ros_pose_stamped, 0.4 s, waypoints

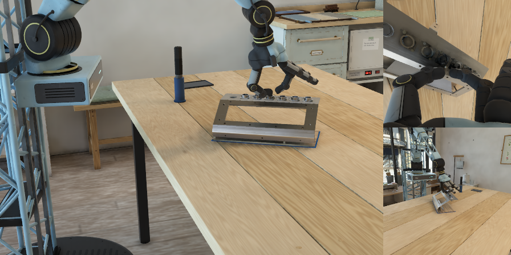R 730 33 131, 22 21 -95, 96 13 25, 8, tips 0 -17 158, 30 124 157, 0 14 160, -30 125 157. Camera 408 -1680 579, 3 95 -31, 100 -4 -3
pose: {position: {x: 0.7295, y: 0.0325, z: 0.1307}, orientation: {x: 0.641, y: 0.752, z: 0.152, w: 0.016}}
gripper: {position: 0.0079}
thumb: {thumb_x: 0.0000, thumb_y: -0.0168, thumb_z: 0.1575}
index: {index_x: 0.0303, index_y: 0.1244, index_z: 0.1573}
middle: {middle_x: 0.0000, middle_y: 0.0144, middle_z: 0.1598}
ring: {ring_x: -0.0303, ring_y: 0.1249, ring_z: 0.1569}

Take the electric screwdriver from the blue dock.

pose: {position: {x: 0.7299, y: 0.0338, z: 0.1338}, orientation: {x: 0.641, y: 0.752, z: 0.152, w: 0.016}}
gripper: {position: 0.0111}
thumb: {thumb_x: 0.0000, thumb_y: -0.0189, thumb_z: 0.1576}
index: {index_x: 0.0303, index_y: 0.1239, index_z: 0.1576}
middle: {middle_x: 0.0000, middle_y: 0.0175, middle_z: 0.1598}
ring: {ring_x: -0.0303, ring_y: 0.1244, ring_z: 0.1576}
